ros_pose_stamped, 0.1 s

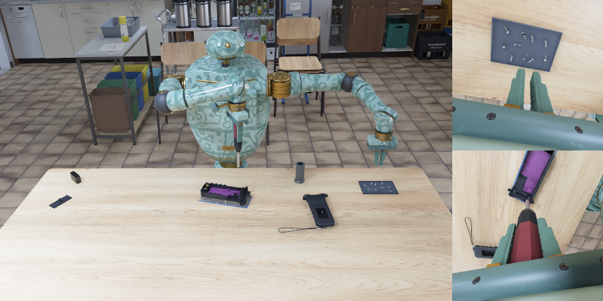R 426 60 303, -1 -1 -100, -91 -42 1, 30. L 329 651 124, 0 -1 -100, -4 -100 1, 10. Base. Camera 1936 128 1078, -87 -7 -48, -6 100 -4
right_pose: {position: {x: 0.4258, y: 0.0595, z: 0.3028}, orientation: {x: 0.841, y: -0.540, z: -0.002, w: 0.004}}
right_gripper: {position: 0.0296}
left_pose: {position: {x: 0.3294, y: 0.6514, z: 0.1237}, orientation: {x: 1.000, y: -0.019, z: -0.001, w: 0.004}}
left_gripper: {position: 0.0099}
base: {forward: 0.0000, left: 0.0000, turn_left: 0.000}

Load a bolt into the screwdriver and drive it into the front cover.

right_pose: {position: {x: 0.4257, y: 0.0593, z: 0.3036}, orientation: {x: 0.841, y: -0.540, z: -0.002, w: 0.004}}
right_gripper: {position: 0.0000}
left_pose: {position: {x: 0.3272, y: 0.6591, z: 0.1191}, orientation: {x: 1.000, y: -0.004, z: 0.000, w: -0.002}}
base: {forward: 0.0001, left: -0.0001, turn_left: 0.000}
